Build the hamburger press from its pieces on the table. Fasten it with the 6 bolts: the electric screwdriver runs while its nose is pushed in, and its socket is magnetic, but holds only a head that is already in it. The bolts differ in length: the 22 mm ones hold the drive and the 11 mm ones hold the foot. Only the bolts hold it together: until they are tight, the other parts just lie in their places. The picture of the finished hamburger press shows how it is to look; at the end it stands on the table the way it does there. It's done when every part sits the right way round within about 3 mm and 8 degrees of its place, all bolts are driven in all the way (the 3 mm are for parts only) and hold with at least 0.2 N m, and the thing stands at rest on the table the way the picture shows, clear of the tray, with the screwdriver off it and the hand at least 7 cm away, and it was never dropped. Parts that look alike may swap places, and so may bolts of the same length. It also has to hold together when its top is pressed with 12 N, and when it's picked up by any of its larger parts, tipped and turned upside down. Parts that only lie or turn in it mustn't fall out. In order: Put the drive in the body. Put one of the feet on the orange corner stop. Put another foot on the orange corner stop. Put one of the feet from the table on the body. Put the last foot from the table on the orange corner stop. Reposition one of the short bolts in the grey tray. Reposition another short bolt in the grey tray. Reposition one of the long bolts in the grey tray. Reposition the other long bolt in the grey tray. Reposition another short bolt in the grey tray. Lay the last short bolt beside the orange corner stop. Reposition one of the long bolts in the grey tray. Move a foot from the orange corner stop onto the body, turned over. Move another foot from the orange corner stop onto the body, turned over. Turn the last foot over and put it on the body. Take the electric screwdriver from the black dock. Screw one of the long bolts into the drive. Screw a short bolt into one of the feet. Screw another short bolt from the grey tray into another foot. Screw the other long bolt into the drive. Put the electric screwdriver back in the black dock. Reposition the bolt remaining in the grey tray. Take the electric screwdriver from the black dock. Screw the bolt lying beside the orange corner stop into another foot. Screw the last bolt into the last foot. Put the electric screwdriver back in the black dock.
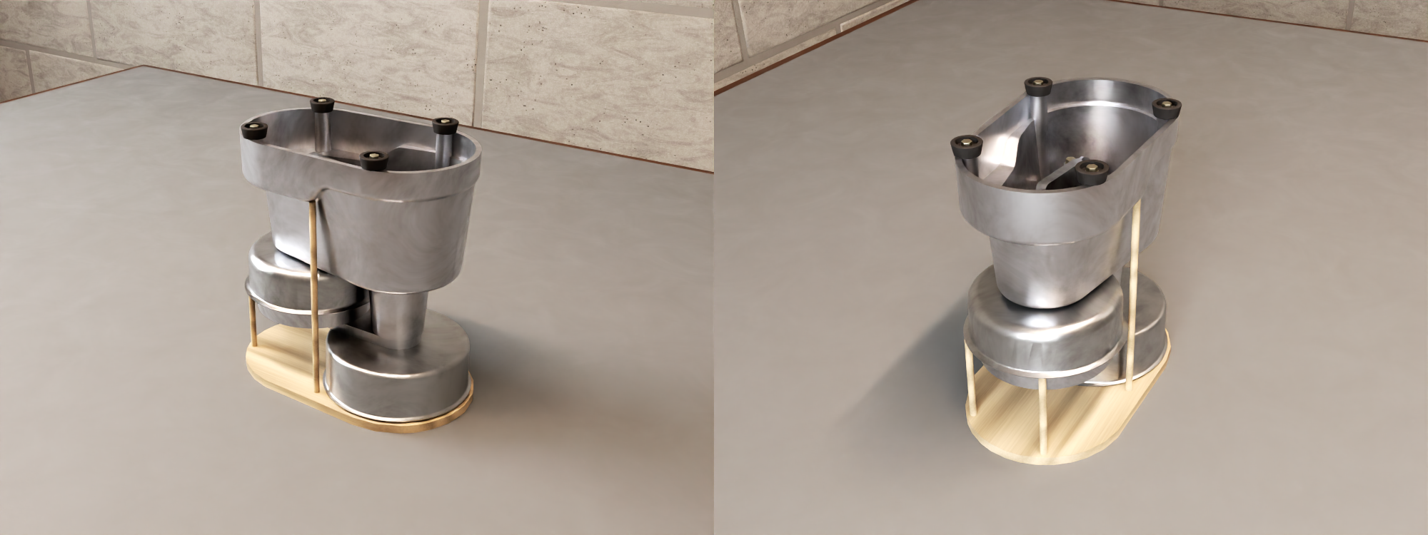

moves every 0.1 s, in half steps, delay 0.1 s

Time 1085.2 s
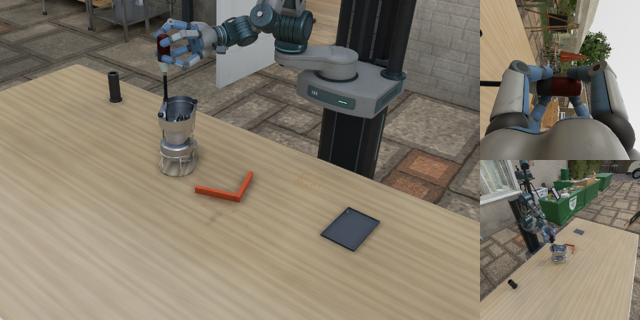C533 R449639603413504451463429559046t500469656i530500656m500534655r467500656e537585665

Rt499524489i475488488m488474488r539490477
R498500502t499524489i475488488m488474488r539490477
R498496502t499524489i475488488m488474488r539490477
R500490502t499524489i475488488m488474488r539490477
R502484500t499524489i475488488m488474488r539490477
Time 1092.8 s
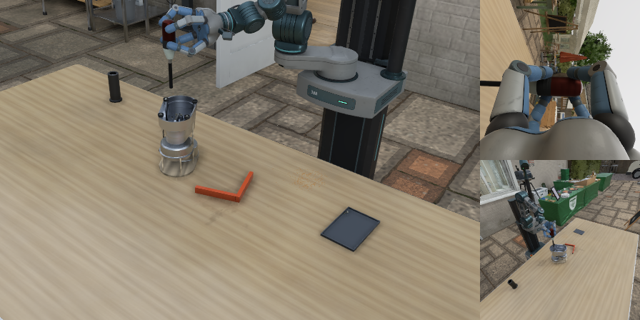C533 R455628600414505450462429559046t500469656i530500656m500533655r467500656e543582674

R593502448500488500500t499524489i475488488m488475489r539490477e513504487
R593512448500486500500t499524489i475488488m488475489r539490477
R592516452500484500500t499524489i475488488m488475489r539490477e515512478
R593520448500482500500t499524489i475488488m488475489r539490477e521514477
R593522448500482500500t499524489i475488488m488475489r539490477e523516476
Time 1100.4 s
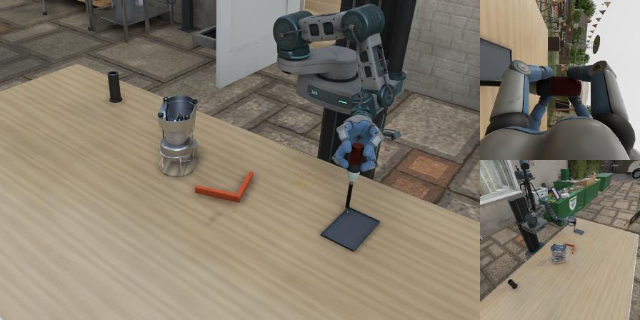C533 R578682533475506403431429513045t500469656i530500656m500533655r467500656e591625625

R495504503t499524489i475488488m488475489r539490477
Rt499524489i475488488m488475489r539490477
Rt499524489i475488488m488475489r539490477
R500500500t499524489i475488488m488475489r539490477
Rt499524489i475488488m488475489r539490477
Rt499524489i475488488m488475489r539490477
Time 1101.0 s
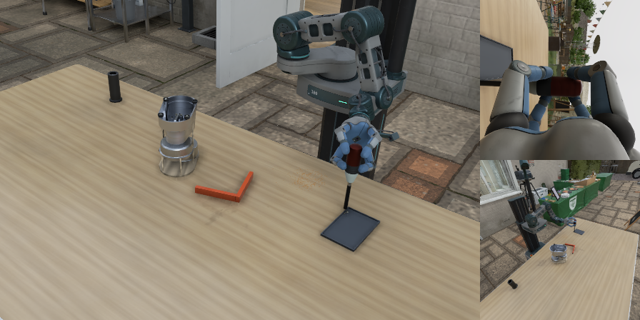C533 R577683533475506403431429513045t500469656i530500656m500533655r467500656e591626625

Rt499524489i475488488m488475489r539490477
Rt499524489i475488488m488475489r539490477
Rt499524489i475488488m488475489r539490477
Rt499524489i475488488m488475489r539490477
Rt499524489i475488488m488475489r539490477
Rt499524489i475488488m488475489r539490477
Rt499524489i475488488m488475489r539490477
Rt499524489i475488488m488475489r539490477
Rt499524489i475488488m488475489r539490477
Rt499524489i475488488m488475489r539490477
Rt499524489i475488488m488475489r539490477
Rt499524489i475488488m488475489r539490477
Rt499524489i475488488m488475489r539490477
Rt499524489i475488488m488475489r539490477
R500500500t499524489i475488488m488475489r539490477
R500502500t499524489i475488488m488475489r539490477
R498504500t499524489i475488488m488475489r539490477
Rt499524489i475488488m488475489r539490477
Rt499524489i475488488m488475489r539490477
Rt499524489i475488488m488475489r539490477
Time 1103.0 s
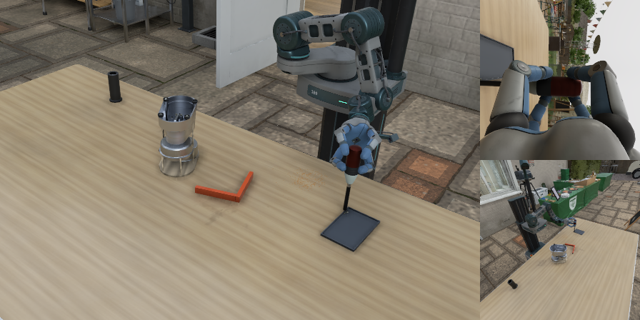C533 R577684533475506403431429513045t500469656i530500656m500533655r467500656e591627625

Rt499524489i475488488m488475489r539490477
Rt499524489i475488488m488475489r539490477
Rt499524489i475488488m488475489r539490477
Rt499524489i475488488m488475489r539490477
Rt499524489i475488488m488475489r539490477
Rt499524489i475488488m488475489r539490477
Rt499524489i475488488m488475489r539490477
Rt499524489i475488488m488475489r539490477
Rt499524489i475488488m488475489r539490477
Rt499524489i475488488m488475489r539490477
Rt499524489i475488488m488475489r539490477
Rt499524489i475488488m488475489r539490477
Rt499524489i475488488m488475489r539490477
Rt499524488i475488488m488475489r539490477
Rt499524488i475488488m488476489r539490477
Rt499524489i475488488m488475489r539490477
Rt499524489i475488488m488475489r539490477
Rt499524489i475488488m488475489r539490477
Rt499524489i475488488m488475489r539490477
Rt499524488i475488488m488475489r539490477
Rt499524488i475488488m488475489r539490477
Rt499524489i475488488m488475489r539490477
Rt499524489i475488488m488475489r539490477
Rt499524489i475488488m488475489r539490477
Rt499524488i475488488m488476489r539490477
Rt499524488i475488488m488476489r539490477
Rt499524489i475488488m488475489r539490477
Rt499524489i475488488m488475489r539490477
Rt499524489i475488488m488475489r539490477
Rt499524488i475488488m488476489r539490477
Rt499524488i475488488m488476489r539490477
Rt499524489i475488488m488475489r539490477
Rt499524489i475488488m488475489r539490477
Rt499524489i475488488m488475489r539490477
Rt499524488i475488488m488476489r539490477
Rt499524488i475488488m488476489r539490477
Rt499524489i475488488m488475489r539490477
Rt499524489i475488488m488475489r539490477
Rt499524489i475488488m488475489r539490477
Rt499524488i475488488m488476489r539490477
Rt499524488i475488488m488476489r539490477
Rt499524489i475488488m488475489r539490477
Rt499524489i475488488m488475489r539490477
Rt499524489i475488488m488475489r539490477
Rt499524488i475488488m488476489r539490477
R502500500t499524488i475488488m488476489r539490477
R503500497t499524488i475488488m488475489r539490477
R503500497t499524489i475488488m488475489r539490477
R503500497t499524489i475488488m488475489r539490477
R503500497t499524489i475488488m488476489r539490477
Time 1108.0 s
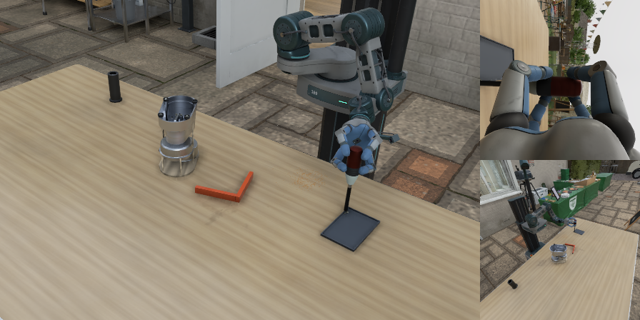C533 R577684532475506403431429513045t500469656i530500656m500533655r467500656e591627624

R503498497t499524488i475488488m488476489r539490477
R501498496t499524488i475488488m488475489r539490477
R501498496t499524489i475488488m488475489r539490477
R503500495t499524489i475488488m488475489r539490477
R503500495t499524488i475488488m488476489r539490477
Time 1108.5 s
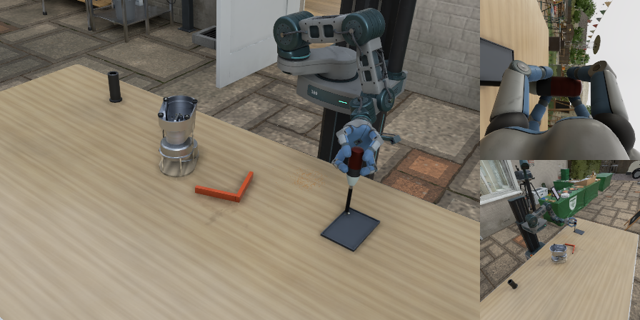C533 R578684531475506403431429513045t500469656i530500656m500533655r467500656e592627624

R503502495t499524488i475488488m488476489r539490477
Rt499524488i475488488m488476489r539490477
R502500498t499524489i475488488m488475489r539490477
R502498500t499524489i475488488m488475489r539490477
Rt499524488i475488488m488476489r539490477
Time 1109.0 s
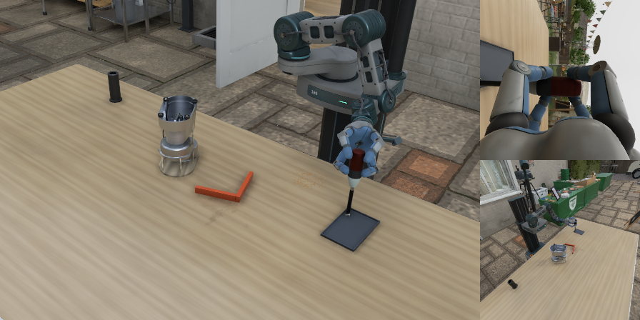C533 R579685530475506403431429513045t500469656i530500656m500533655r467500656e592628623

Rt499524488i475488488m488476489r539490477
R500498502t499524488i475488488m488476489r539490477
Rt499524489i475488488m488475489r539490477
Rt499524489i475488488m488475489r539490477
Rt499524488i475488488m488476489r539490477
Rt499524488i475488488m488476489r539490477
Rt499524488i475488488m488476489r539490477
Rt499524489i475488488m488475489r539490477
Rt499524489i475488488m488475489r539490477
Rt499524488i475488488m488476489r539490477
Rt499524488i475488488m488476489r539490477
Rt499524488i475488488m488476489r539490477
Rt499524489i475488488m488475489r539490477
Rt499524489i475488488m488475489r539490477
Rt499524488i475488488m488476489r539490477
Rt499524488i475488488m488476489r539490477
Rt499524488i475488488m488476489r539490477
Rt499524489i475488488m488475489r539490477
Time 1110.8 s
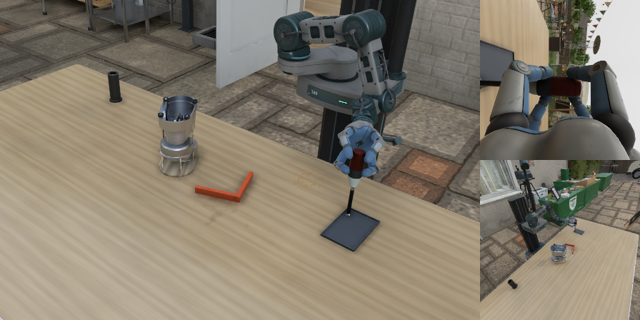C533 R579685530475506403431429513045t500469656i530500656m500533655r467500656e592628623

Rt499524489i475488488m488475489r539490477
Rt499524488i475488488m488476489r539490477
Rt499524488i475488488m488476489r539490477
Rt499524488i475488488m488476489r539490477
Rt499524489i475488488m488475489r539490477
Rt499524489i475488488m488475489r539490477
Rt499524488i475488488m488476489r539490477
Rt499524488i475488488m488476489r539490477
Rt499524488i475488488m488476489r539490477
Rt499524489i475488488m488475489r539490477
Rt499524489i475488488m488475489r539490477
Rt499524488i475488488m488476489r539490477
Rt499524488i475488488m488476489r539490477
Rt499524488i475488488m488476489r539490477
Rt499524489i475488488m488475489r539490477
Rt499524489i475488488m488475489r539490477
Rt499524488i475488488m488476489r539490477
Rt499524488i475488488m488476489r539490477
Rt499524488i475488488m488476489r539490477
Rt499524488i475488488m488476489r539490477
Rt499524488i475488488m488475489r539490477
Rt499524489i475488488m488475489r539490477
Rt499524489i475488488m488476489r539490477
Rt499524488i475488488m488476489r539490477
Rt499524488i475488488m488476489r539490477
Rt499524488i475488488m488476489r539490477
Rt499524489i475488488m488475489r539490477
Rt499524489i475488488m488475489r539490477
Rt499524488i475488488m488476489r539490477
Rt499524488i475488488m488476489r539490477
Rt499524488i475488488m488476489r539490477
Rt499524489i475488488m488475489r539490477
Rt499524489i475488488m488475489r539490477
Rt499524488i475488488m488476489r539490477
Rt499524488i475488488m488476489r539490477
Rt499524488i475488488m488476489r539490477
Rt499524489i475488489m488475489r539490477
Rt499524489i475488489m488475489r539490477
Rt499524488i475488488m488476489r539490477
Rt499524488i475488488m488476489r539490477
Rt499524488i475488488m488476489r539490477
Rt499524489i476488488m488475489r539490477
Rt499524489i476488488m488475489r539490477
Rt499524488i476488488m488476489r539490477
Rt499524489i476488489m488476489r539490477
Rt499524489i476488489m488476489r539490477
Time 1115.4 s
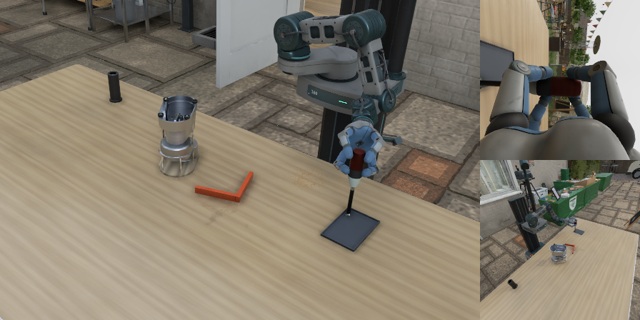C533 R579685530475506403431429513045t500469656i530500656m500533655r467500656e592628623

Rt499524489i476488489m488475489r539490477
Rt499524488i476488488m488475489r539490477
Rt499524488i476488488m488476489r539490477
Rt499524489i476488489m488476489r539490477
Rt499524489i476488489m488475489r539490477
Rt499524489i476488489m488475489r539490477
Rt499524489i476488489m488476489r539490477
Rt499524489i476488489m488476489r539490477
Rt499524489i476488489m488476489r539490477
Rt499524489i476488489m488476489r539490477
Rt499524489i476488489m488475489r539490477
Rt499524489i476488489m488475489r539490477
Rt499524489i476488489m488476489r539490477
Rt499524489i476488489m488476489r539490477
Rt499524489i476488489m488476489r539490477
Rt499524489i476488489m488476489r539490477
Rt499524489i476488489m488476489r539490477
Rt499524489i476488489m488476489r539490477
Rt499524489i476488489m488476489r539490477
Rt499524489i476488489m488476489r539490477
Rt499524489i476488489m488476489r539490477
Rt499524489i476488489m488476489r539490477
Rt499524489i476488489m488476489r539490477
Rt499524489i476488489m488476489r539490477
Rt499524489i476488489m488476489r539490477
Rt499524489i476488489m488476489r539490477
Rt499524489i476488489m488476489r539490477
Rt499524489i476488489m488476489r539490477
Rt499524489i476488489m488476489r539490477
Rt499524489i476488489m488476489r539490477
R500498500t499524489i476488489m488476489r539490477
R500498498t499524489i476488489m488476489r539490477
R499498496t499524489i476488489m488476489r539490477
R501498496t499524489i476488489m488476489r539490477
R501498496t499524489i476488489m488476489r539490477
R501498496t499524489i476488489m488476489r539490477
R501498494t499524489i476488489m488476489r539490477
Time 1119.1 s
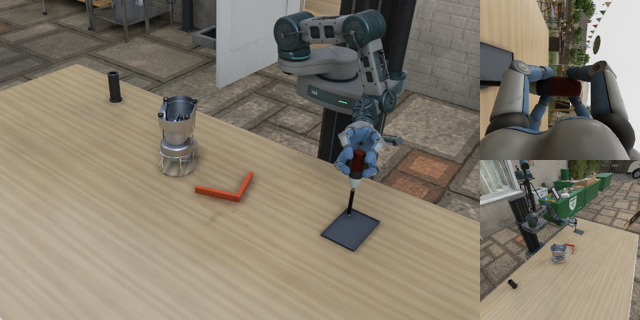C533 R579684529475506403431429513045t500469656i530500656m500533655r467500656e592628622

R501498494t499524489i476488489m488476489r539490477
R499500494t499524489i476488489m488476489r539490477
R499500494t499524489i476488489m488476489r539490477
R499498494t499524489i476488489m488476489r539490477
R499498496t499524489i476488489m488476489r539490477
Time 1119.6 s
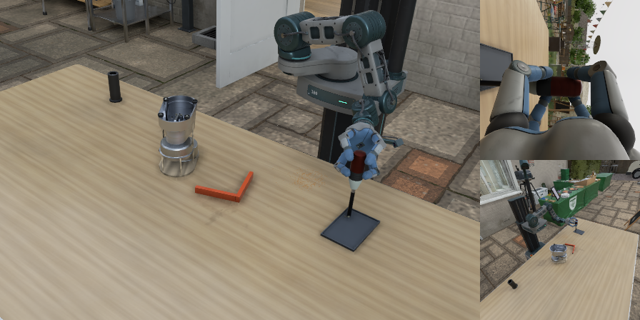C533 R579685527475506403431429513045t500469656i530500656m500533655r467500656e592628621

R499498496t499524489i476488489m488476489r539490477
Rt499524489i476488489m488476489r539490477
R502498498t499524489i476488489m488476489r539490477
R502492502t499524489i476488489m488476489r539490477
R503486503t499524489i476488489m488476489r539490477
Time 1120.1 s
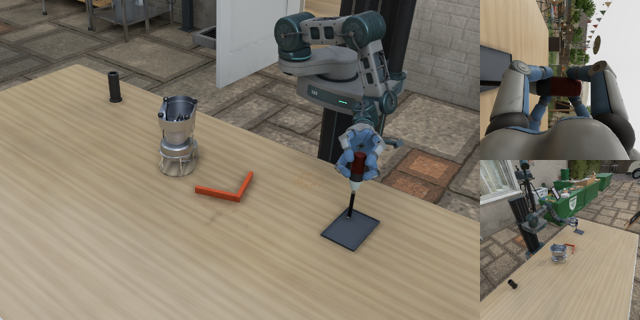C533 R579684526475506403431429513045t500469656i530500656m500533655r467500656e591628621

R503478503t499524489i476488489m488476489r539490477
R504472499t499524489i476488489m488476489r539490477
R504470499t499524489i476488489m488476489r539490477
R504474499t499524489i476488489m488476489r539490477
R502482500t499524489i476488489m488476489r539490477
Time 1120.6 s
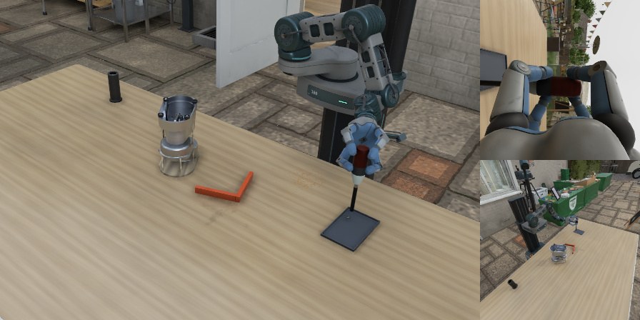C533 R580679527475506403431429513045t500469656i530500656m500533655r467500656e591623622

Rt499524489i476488489m488476489r539490477
Rt499524489i476488489m488476489r539490477
Rt499524489i476488489m488476489r539490477
Rt499524489i476488489m488476489r539490477
Rt499524489i476488489m488476489r539490477
Rt499524489i476488489m488476489r539490477
Rt499524489i476488489m488476489r539490477
Rt499524489i476488489m488476489r539490477
Rt499524489i476488489m488476489r539490477
Rt499524489i476488489m488476489r539490477
Rt499524489i476488489m488476489r539490477
Rt499524489i476488489m488476489r539490477
Rt499524489i476488489m488476489r539490477
Rt499524489i476488489m488476489r539490477
Rt499524489i476488489m488476489r539490477
Rt499524489i476488489m488476489r539490477
Rt499524489i476488489m488476489r539490477
Rt499524489i476488489m488476489r539490477
Rt499524489i476488489m488476489r539490477
Rt499524489i476488489m488476489r539490477
Rt499524489i476488489m488476489r539490477
Rt499524489i476488489m488476489r539490477
Rt499524489i476488489m488476489r539490477
Rt499524489i476488489m488476489r539490477
Rt499524489i476488489m488476489r539490477
Rt499524489i476488489m488476489r539490477
Rt499524489i476488489m488476489r539490477
Rt499524489i476488489m488476489r539490477
Rt499524489i476488489m488476489r539490477
Rt499524489i476488489m488476489r539490477
Rt499524489i476488489m488476489r539490477
Rt499524489i476488489m488476489r539490477
Rt499524489i476488489m488476489r539490477
Rt499524489i476488489m488476489r539490477
Rt499524489i476488489m488476489r539490477
Rt499524489i476488489m488476489r539490477
Rt499524489i476488489m488476489r539490477
Rt499524489i476488489m488476489r539490477
Rt499524488i476488489m488476489r539490477
Rt499524488i476488489m488476489r539490477
Rt499524489i476488489m488476489r539490477
Rt499524489i476488489m488476489r539490477
Rt499524489i476488489m488476489r539490477
Rt499524488i476488489m488476489r539490477
Rt499524488i476488489m488476489r539490477
Rt499524489i476488489m488476489r539490477
Rt499524489i476488489m488476489r539490477
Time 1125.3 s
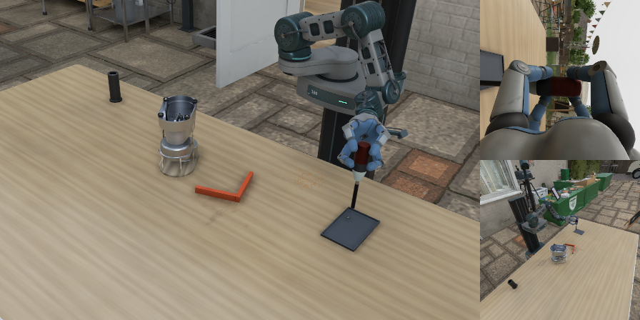C533 R580677526475506403431429513045t500469656i530500656m500533655r467500656e590622623

Rt499524489i476488489m488476489r539490477
Rt499524488i476488489m488476489r539490477
Rt499524488i476488489m488476489r539490477
Rt499524489i476488489m488476489r539490477
Rt499524489i476488489m488476489r539490477
Rt499524489i476488489m488476489r539490477
Rt499524488i476488489m488476489r539490477
Rt499524488i476488489m488476489r539490477
Rt499524489i476488489m488476489r539490477
Rt499524489i476488489m488476489r539490477
Rt499524489i476488489m488476489r539490477
Rt499524488i476488489m488476489r539490477
Rt499524488i476488489m488476489r539490477
Rt499524489i476488489m488476489r539490477
R502496500t499524489i476488489m488476489r539490477
R508492492502498502500t499524489i476488489m488476489r539490477
R519490483507496505500t499524488i476488489m488476489r539490477
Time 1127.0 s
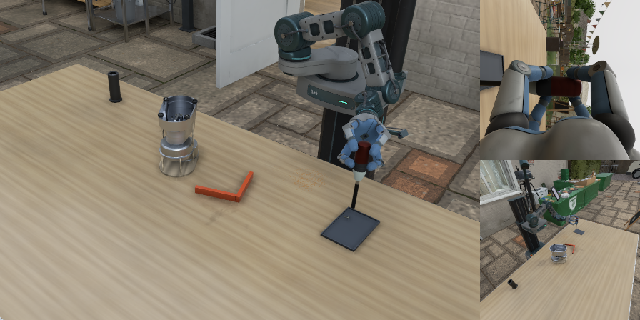C533 R580677526475506403431429513045t500469656i530500656m500533655r467500656e590621623

R533500472521492510500t499524488i476488489m488476489r539490477
R543510465534486515500t499524489i476488489m488476489r539490477
R547518463546480520500t499524489i476488489m488476489r539490477
R545522463552474523500t499524488i476488489m488476489r539490477
R543522465554470522500t499524488i476488489m488476489r539490477
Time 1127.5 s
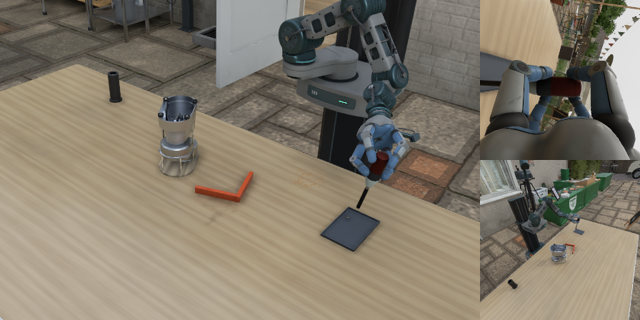C533 R590680518484530406441421485045t500469656i530500656m500533655r467500656e588610619

R541522466554466522500t499524488i476488489m488476489r539490477
R540522468552462521500t499524489i476488489m488476489r539490477
R538522469550458519500t499524489i476488489m488476489r539490477
R538522467547456518500t499524488i476488489m488476489r539490477
R537526465547456518500t499524488i476488489m488476489r539490477
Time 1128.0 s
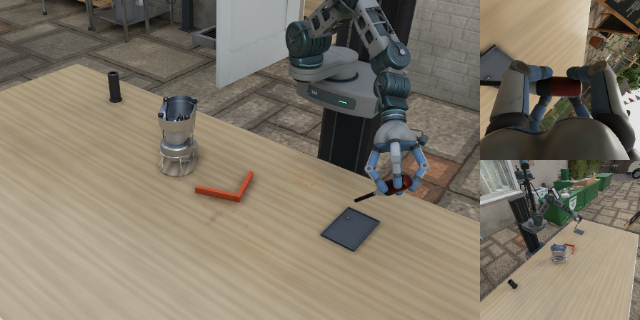C533 R601688510501568427470431435045t500469656i530500656m500533655r467500656e580601612

R537536465547454516500t499524488i476488489m488476489r539490477
R538542467542456513500t499524489i476488489m488476489r539490477
R532550470531466509500t499524489i476488489m488476489r539490477
R526552478520476506500t499524488i476488489m488476489r539490477
R510548491t499524488i476488489m488476489r539490477
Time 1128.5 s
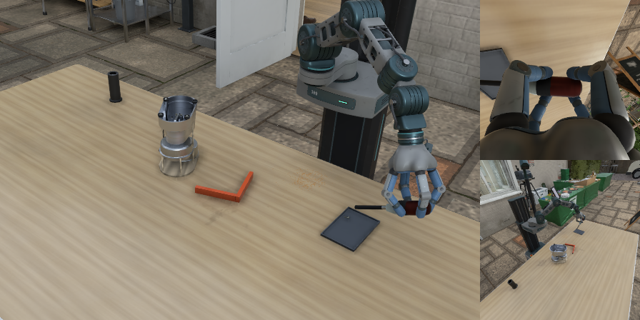C533 R610699502513590459506458410045t500469656i530500656m500533655r467500656e582612594

R496536501502498500500t499524488i476488489m488476489r539490477
R489522507t499524488i476488489m488476489r539490477
R491514506t499524488i476488489m488476489r539490477
R495506503t499524488i476488489m488476489r539490477
Rt499524488i476488489m488476489r539490477
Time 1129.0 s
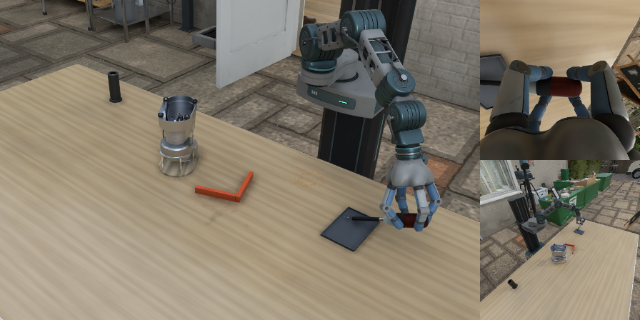C533 R610707502514591461509460409045t500469656i530500656m500533655r467500656e583617590

Rt499524488i476488489m488476489r539490477
Rt499524488i476488489m488476489r539490477
Rt499524488i476488489m488476489r539490477
Rt499524488i476488489m488476489r539490477
Rt499524488i476488489m488476489r539490477
Rt499524488i476488489m488476489r539490477
Rt499524488i476488489m488476489r539490477
Rt499524488i476488489m488476489r539490477
Rt499524488i476488489m488476489r539490477
Rt499524488i476488489m488476489r539490477
Rt499524488i476488489m488476489r539490477
Rt499524488i476488489m488476489r539490477
Rt499524488i476488489m488476489r539490477
Rt499524488i476488489m488476489r539490477
Rt499524488i476488489m488476489r539490477
Rt499524488i476488489m488476489r539490477
Rt499524488i476488489m488476489r539490477
Rt499524488i476488489m488476489r539490477
Rt499524488i476488489m488476489r539490477
Rt499524488i476488489m488476489r539490477
Rt499524488i476488489m488476489r539490477
Rt499524488i476488489m488476489r539490477
Rt499524488i476488489m488476489r539490477
Rt499524488i476488489m488476489r539490477
Rt499524488i476488489m488476489r539490477
Rt499524488i476488489m488476489r539490477
Rt499524488i476488489m488476489r539490477
Rt499524488i476488489m488476489r539490477
Rt499524488i476488489m488476489r539490477
Rt499524488i476488489m488476489r539490477
Rt499524488i476488489m488476489r539490477
Rt499524488i476488489m488476489r539490477
Rt499524488i476488489m488476489r539490477
Rt499524488i476488489m488476489r539490477
Rt499524488i476488489m488476489r539490477
Rt499524488i476488489m488476489r539490477
Rt499524488i476488489m488476489r539490477
Rt499524488i476488489m488476489r539490477
Rt499524488i476488489m488476489r539490477
Rt499524488i476488489m488476489r539490477
Rt499524488i476488489m488476489r539490477
Rt499524488i476488489m488476489r539490477
Rt499524488i476488489m488476489r539490477
Rt499524488i476488489m488476489r539490477
Rt499524488i476488489m488476489r539490477
Rt499524488i476488489m488476489r539490477
Rt499524488i476488489m488476489r539490477
Rt499524488i476488489m488476489r539490477
Rt499524488i476488489m488476489r539490477
Rt499524488i476488489m488476489r539490477
Rt499524488i476488489m488476489r539490477
Rt499524488i476488489m488476489r539490477
Rt499524488i476488489m488476489r539490477
Rt499524488i476488489m488476489r539490477
Rt499524488i476488489m488476489r539490477
Rt499524488i476488489m488476489r539490477
Rt499524488i476488489m488476489r539490477
R499498504t499524488i476488489m488476489r539490477
R495500507t499524488i476488489m488476489r539490477
R494500510t499524488i476488489m488476489r539490477
R494502510t499524488i476488489m488476489r539490477
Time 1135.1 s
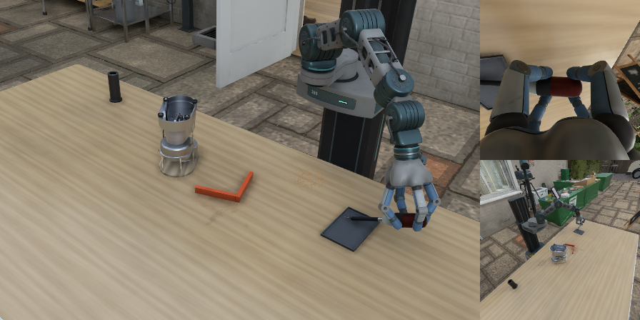C533 R609708503514591461508459409045t500469656i530500656m500533655r467500656e582617590

R494502508t499524488i476488489m488476489r539490477
R493500506t499524488i476488489m488476489r539490477
R493498504t499524489i476488489m488476489r539490477
R495498505t499524489i476488489m488476489r539490477
R495500505t499524488i476488489m488476489r539490477
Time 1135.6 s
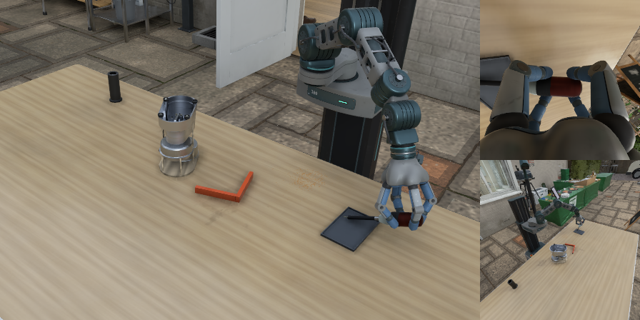C533 R608708504514591461508460409045t500469656i530500656m500533655r467500655e581616591

R495498505t499524488i476488489m488476489r539490477
Rt499524488i476488489m488476489r539490477
R500496500t499524489i476488489m488476489r539490477
R505494497t499524489i476488489m488476489r539490477
R507490496t499524488i476488489m488476489r539490477
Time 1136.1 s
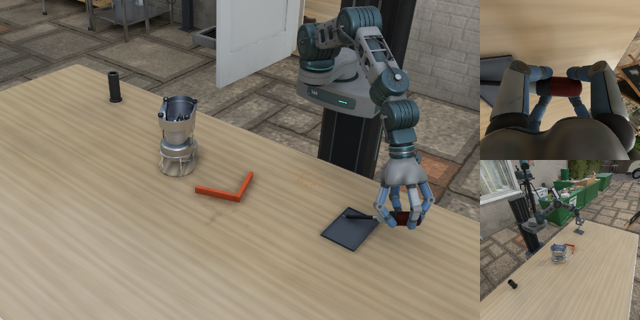C533 R607708505514591461508460409045t500469656i530500656m500533655r467500655e580616592

R507490496t499524488i476488489m488476489r539490477
Rt499524488i476488489m488476489r539490477
Rt499524488i476488489m488476489r539490477
Rt499524488i476488489m488476489r539490477
Rt499524488i476488489m488476489r539490477
Rt499524488i476488489m488476489r539490477
Rt499524488i476488489m488476489r539490477
Rt499524488i476488489m488476489r539490476
Rt499524488i476488489m488476489r539490476
Rt499524488i476488489m488476489r539490477
Rt499524488i476488489m488476489r539490477
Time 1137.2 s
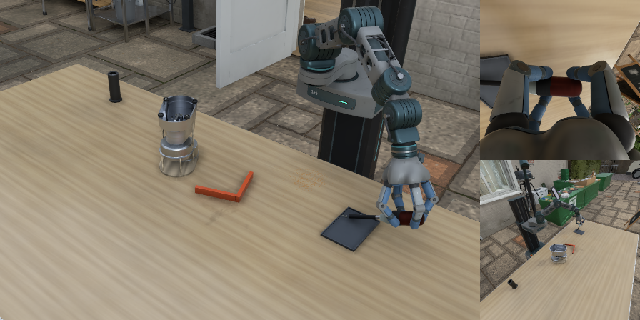C533 R608707504514591461508460409045t500469656i530500656m500533655r467500655e581616591

Rt499524488i476488489m488476489r539490477
Rt499524488i476488489m488476489r539490477
Rt499524488i476488489m488476489r539490477
Rt499524488i476488489m488476489r539490477
Rt499524488i476488489m488476489r539490477
Rt499524488i476488489m488476489r539490477
Rt499524488i476488489m488476489r539490477
Rt499524488i476488489m488476489r539490477
Rt499524488i476488489m488476489r539490477
Rt499524488i476488489m488476489r539490477
Rt499524488i476488489m488476489r539490477
Rt499524488i476488489m488476489r539490477
Rt499524488i476488489m488476489r539490477
Rt499524488i476488489m488476489r539490477
Rt499524488i476488489m488476489r539490477
Rt499524488i476488489m488476489r539490477
Rt499524488i476488489m488476489r539490477
Rt499524488i476488489m488476489r539490477
Rt499524488i476488489m488476489r539490477
Rt499524488i476488489m488476489r539490477
Rt499524488i476488489m488476489r539490477
Rt499524488i476488489m488476489r539490477
Rt499524488i476488489m488476489r539490477
Rt499524488i476488489m488476489r539490477
Rt499524488i476488489m488476489r539490477
Rt499524488i476488489m488476489r539490477
Rt499524488i476488489m488476489r539490477
Rt499524488i476488489m488476489r539490477
Rt499524488i476488489m488476489r539490477
Rt499524488i476488489m488476489r539490477
Rt499524488i476488489m488476489r539490477
Rt499524488i476488489m488476489r539490477
Rt499524488i476488489m488476489r539490477
Rt499524488i476488489m488476489r539490477
Rt499524488i476488489m488476489r539490477
Rt499524488i476488489m488476489r539490477
Rt499524488i476488489m488476489r539490477
Rt499524488i476488489m488476489r539490477
Rt499524488i476488489m488476489r539490477
Rt499524488i476488489m488476489r539490477
Rt499524488i476488489m488476489r539490477
Rt499524488i476488489m488476489r539490477
Rt499524488i476488489m488476489r539490477
Rt499524488i476488489m488476489r539490477
R497500503t499524488i476488489m488476489r539490477
R493502504t499524488i476488489m488476489r539490477
R491504506t499524488i476488489m488476489r539490477
R491504506t499524488i476488489m488476489r539490477
R493500506t499524488i476488489m488476489r539490477
R495498503t499524488i476488489m488476489r539490477
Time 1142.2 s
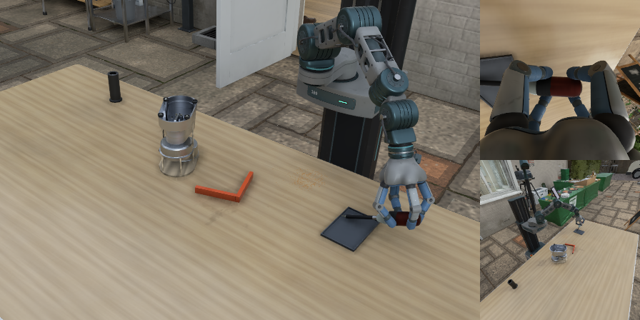C533 R606708505514591461508460409045t500469656i530500656m500533655r467500655e580615592

R497498503497502505500t499524488i476488489m488476489r539490477
R498500502490506509500t499524488i476488489m488476489r539490477e509500514
R501500504484508512500t499524488i476488489m488476489r539490477
R501500504479512515500t499524488i476488489m488476489r539490477
R503502503477514517500t499524488i476488489m488476489r539490477
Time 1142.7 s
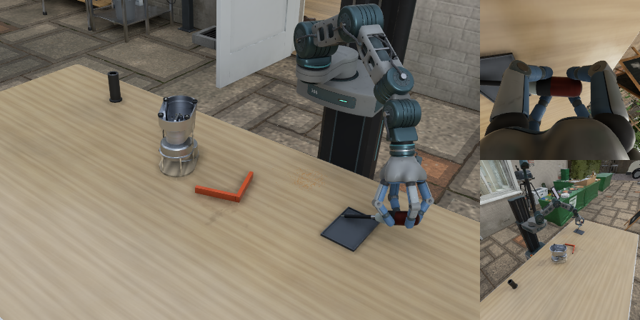C533 R606708505506588453507453412045t500469656i530500656m500533655r467500655e582615594

R503500503475514518500t499524488i476488489m488476489r539490477
R500498502477514516500t499524489i476488489m488476489r539490477
R500500502479512515500t499524488i476488489m488476489r539490477
R504496499486508509500t499524488i476488489m488476489r539490477
R509490496t499524488i476488489m488476489r539490477
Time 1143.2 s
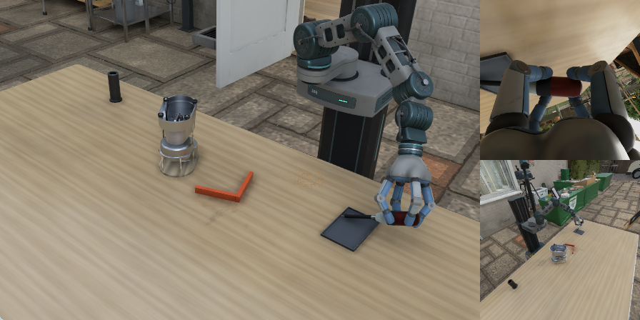C533 R606709505488577437506437422045t500469656i530500656m500533655r467500655e592615598

R510484491t499524488i476488489m488476489r539490477
R514482491t499524488i476488489m488476489r539490477
R511486495t499524488i476488489m488476489r539490477
Rt499524488i476488489m488476489r539490477
Rt499524488i476488489m488476489r539490477
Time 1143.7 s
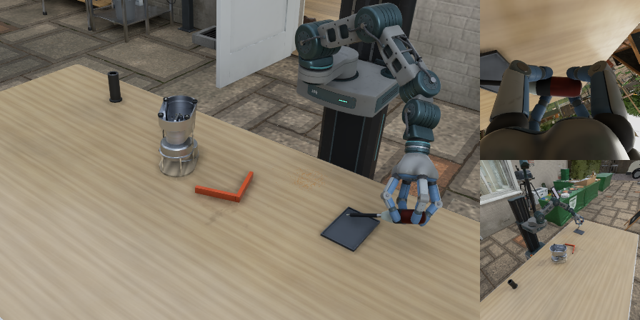C533 R609705503487576436506436423045t500469656i530500656m500533655r467500655e594615598

Rt499524488i476488489m488476489r539490477
Rt499524488i476488489m488476489r539490477
R500498500500500502500t499524488i476488489m488476489r539490477
Rt499524488i476488489m488476489r539490477
Rt499524488i476488489m488476489r539490477
Rt499524488i476488489m488476489r539490477
Rt499524488i476488489m488476489r539490477
